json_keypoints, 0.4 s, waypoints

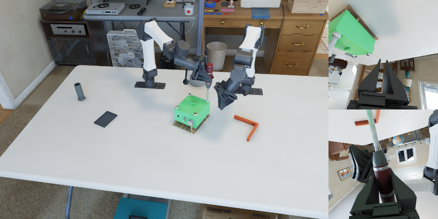R 329 87 248, 15 95 -26, -99 17 3, 33. L 435 147 163, 33 -56 -76, 87 50 0, 14. Camera 1448 96 979, -75 -17 -64, -18 98 -5
{"right": {"points": [310.3, -27.6, 279.3, 355.1, 82.3, 247.1, 302.5, 91.2, 248.5]}, "left": {"points": [395.7, 214.7, 254.0, 449.6, 155.6, 162.8, 420.0, 138.7, 162.7]}}

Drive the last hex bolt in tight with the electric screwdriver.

{"right": {"points": [311.7, -28.7, 281.7, 350.7, 82.4, 250.2, 307.9, 89.4, 251.6]}, "left": {"points": [395.9, 214.6, 254.0, 449.6, 155.6, 162.7, 420.0, 138.7, 162.6]}}
